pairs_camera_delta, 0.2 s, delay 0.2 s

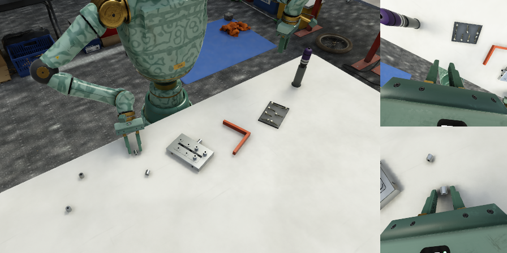R -223 94 1124, 22 97 7, -95 23 -22, 32. L 390 -332 1175, 0 67 74, -63 58 -52, 24. Base. Camera 911, 0 -67 -74

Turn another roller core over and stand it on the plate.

R: position x=+0 y=-1 z=-2 rotation rx=+2.3 ry=-0.6 rz=+0.5 | L: position x=+0 y=+0 z=+0
